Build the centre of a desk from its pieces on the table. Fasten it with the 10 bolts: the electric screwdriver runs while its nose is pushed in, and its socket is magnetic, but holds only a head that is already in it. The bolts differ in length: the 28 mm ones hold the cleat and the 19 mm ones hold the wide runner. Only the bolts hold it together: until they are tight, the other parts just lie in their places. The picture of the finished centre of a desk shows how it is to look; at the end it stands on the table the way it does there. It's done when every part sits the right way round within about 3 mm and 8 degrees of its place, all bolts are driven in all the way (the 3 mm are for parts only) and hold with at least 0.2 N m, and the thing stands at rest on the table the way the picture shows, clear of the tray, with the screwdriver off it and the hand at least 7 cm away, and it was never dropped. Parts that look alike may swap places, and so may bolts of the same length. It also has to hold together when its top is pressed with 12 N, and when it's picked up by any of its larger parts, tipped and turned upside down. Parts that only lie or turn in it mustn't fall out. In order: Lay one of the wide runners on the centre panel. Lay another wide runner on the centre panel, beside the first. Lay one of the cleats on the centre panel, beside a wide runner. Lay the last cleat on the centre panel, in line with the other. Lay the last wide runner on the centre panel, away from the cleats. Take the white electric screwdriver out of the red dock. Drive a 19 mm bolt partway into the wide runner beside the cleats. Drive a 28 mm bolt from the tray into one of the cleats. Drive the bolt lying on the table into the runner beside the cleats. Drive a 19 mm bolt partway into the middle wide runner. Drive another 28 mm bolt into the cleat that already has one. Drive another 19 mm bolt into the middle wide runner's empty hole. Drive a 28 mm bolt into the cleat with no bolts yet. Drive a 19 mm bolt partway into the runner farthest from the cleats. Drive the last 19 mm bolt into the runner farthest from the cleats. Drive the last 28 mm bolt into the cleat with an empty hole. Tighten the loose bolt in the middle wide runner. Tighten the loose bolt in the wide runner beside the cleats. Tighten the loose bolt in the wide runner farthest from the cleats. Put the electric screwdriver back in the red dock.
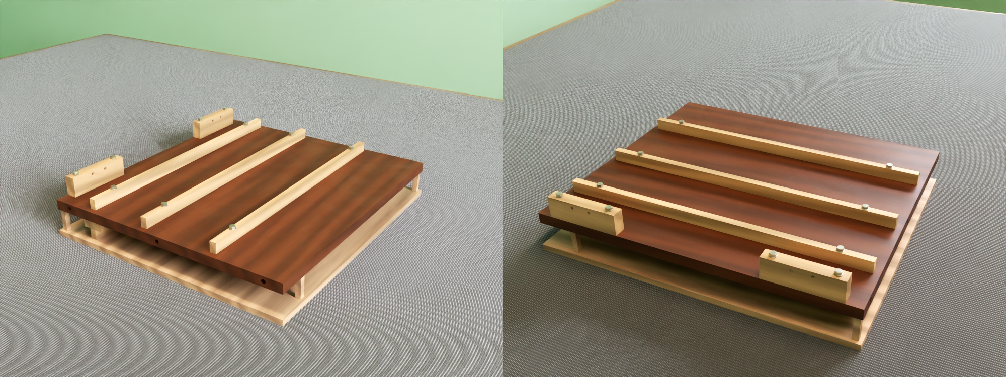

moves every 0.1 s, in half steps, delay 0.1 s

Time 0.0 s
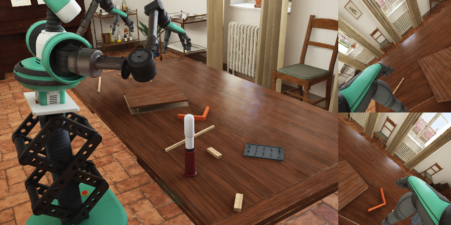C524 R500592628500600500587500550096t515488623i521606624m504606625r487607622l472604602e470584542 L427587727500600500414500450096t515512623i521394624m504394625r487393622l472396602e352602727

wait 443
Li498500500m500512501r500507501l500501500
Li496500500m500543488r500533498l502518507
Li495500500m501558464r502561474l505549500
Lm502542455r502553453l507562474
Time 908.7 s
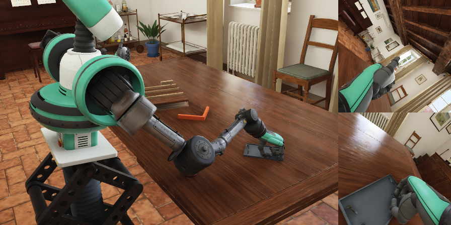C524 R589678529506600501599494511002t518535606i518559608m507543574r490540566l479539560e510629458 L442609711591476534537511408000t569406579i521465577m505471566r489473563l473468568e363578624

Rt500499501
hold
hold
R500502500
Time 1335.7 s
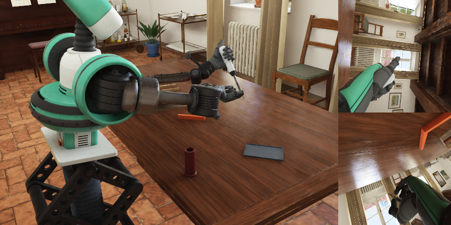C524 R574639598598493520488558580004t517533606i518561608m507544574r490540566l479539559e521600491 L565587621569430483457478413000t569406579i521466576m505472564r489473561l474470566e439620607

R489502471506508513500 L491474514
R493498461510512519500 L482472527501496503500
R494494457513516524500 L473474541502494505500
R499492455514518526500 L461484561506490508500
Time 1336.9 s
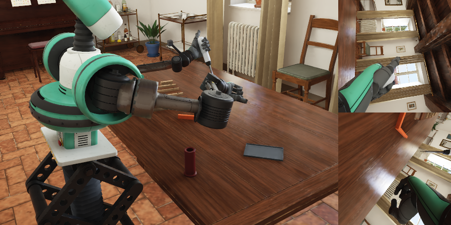C524 R573637572591540493494530595003t517534606i518560608m507544574r490540566l479539559e526599470 L543586659584446495484484403000t569406579i521466576m505472564r489473561l474470566e419614621

R505488451513520528500t500499501l500500501 L451504589510480514500
R505488451513520528500t500499501r500500501 L451504591509480516500
R505488451515518529500 L449506588507478515500
R504490448515518529500 L448506587508478513500
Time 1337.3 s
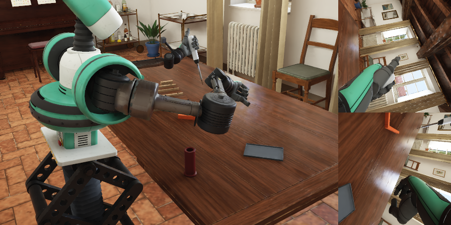C524 R573636561579559486503519598002t518534606i518559608m507544575r490540566l479539560e526598461 L533588678589455505500490400000t569406579i521466576m505472564r489473561l474470566e412611625

R504490446515520529500 L447504589510478514500e485482512
R504490446513520528500 L446504591509478516500
R504488446513518528500 L445506595509478516500
R505488449515518529500 L447506594507480515500
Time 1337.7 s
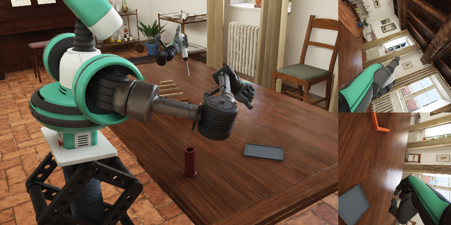C524 R573635549561578484515509599002t518535606i518559608m507544575r490540566l479539560e525597449 L520590701592465518519499402000t569406579i521466576m505472564r489473561l474470566e409607627

R507492451515520529500 L451508591507480515500
R507494451515520531500e492488463 L453510583508480513500
R508494448515518531500 L459516574508482513500
R507492445515518529500 L469520557505486510500
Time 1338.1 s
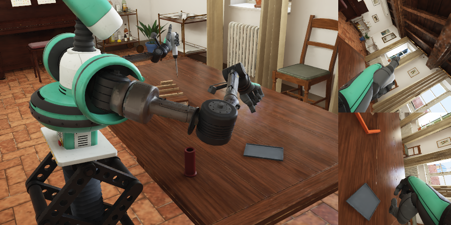C524 R574633538540591486527503596002t518535606i518559608m507544575r490540566l479539560e523595441 L509593720592472529532508406000t569406579i521466576m505472564r489473561l474470566e413605627

R503494444513520528500 L481524536502490507500
R502494446513520528500 L492522516
R502496446515518529500 L497514508
R503496450514518526500 L501508503
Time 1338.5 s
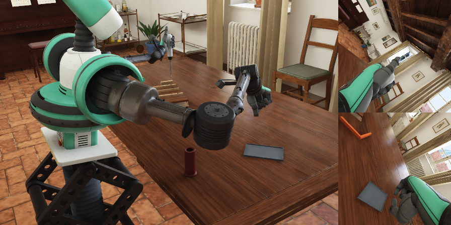C524 R574633529522597491538500592002t518535606i518559608m507544575r490540566l479539560e521594434 L505598727591475533537511408000t569406579i521466576m505472564r489473561l474470566e416604627

R503496455513516524500
R501496466508512520500
R502496477506506513500
R501496490504504506500
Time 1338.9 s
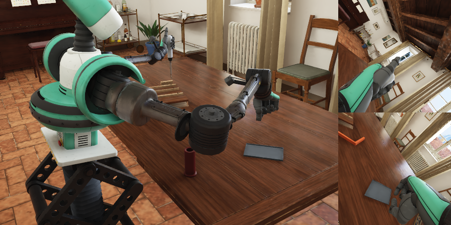C524 R574632520504600499548499587002t518535606i518559608m507544575r490540566l479539560e518593428 L506599727591475534537511408000t569406579i521466576m505472564r489473561l474470566e417604626

R501500496501502503500 L500498500501500503500
hold
hold
R499498497
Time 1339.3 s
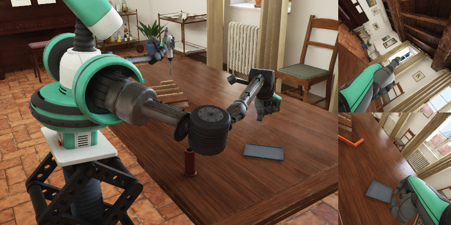C524 R575632519501600500550499587002t518535606i518559608m507544575r490540566l479539560e517592427 L506599727591476534537511408000t569406579i521466576m505472564r489473561l474470566e417604626

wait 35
L500502500
L500504500
L500504500
L499504502
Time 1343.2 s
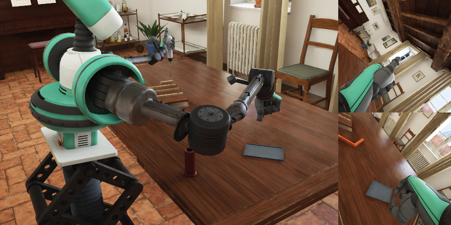C524 R575632518501600500550499587002t518535606i518559608m507544575r490540566l479539560e517592427 L506600727591476534537511408000t569406579i521466576m505472564r489473561l474470566e418604626

L501504503
L502502501
hold
hold
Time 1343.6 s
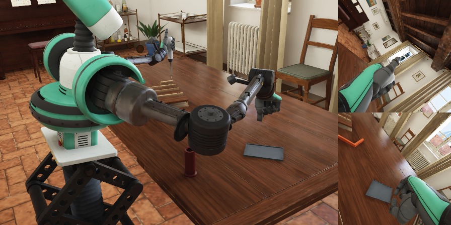C524 R575632518501600500550499587002t518535606i518559608m507544575r490540566l479539560e517592427 L506601728591476534537511408000t569406579i521466576m505472564r489473561l474470566e419604626

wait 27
L501496498
hold
hold
L498498499
